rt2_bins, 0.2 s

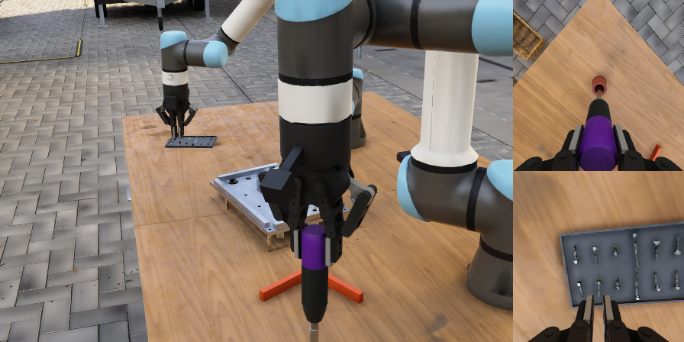R 545 -551 811, 4 -2 -100, -90 43 -4, 10. L 512 660 1058, -1 0 -100, 71 -71 0, 31. Camera 708 1235 1393, -21 -90 -38, -97 24 -4

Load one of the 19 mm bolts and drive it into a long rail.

0 128 128 128 128 128 128 226 128 128 128 128 128 128 255
